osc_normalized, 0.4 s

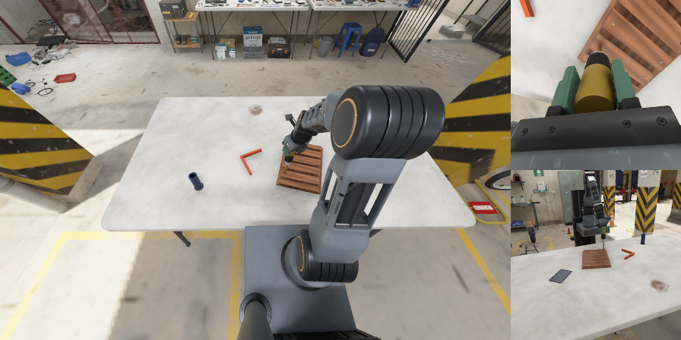R 483 -2 210, 23 12 -97, 47 -88 0, 37. Base. Camera 10 164 773, 55 -2 -83, -3 -100 0

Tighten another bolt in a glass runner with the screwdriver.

[0.000, 0.000, -0.002, 0.000, 0.000, 0.000, 0.41, 0.000, 0.000, 0.000]
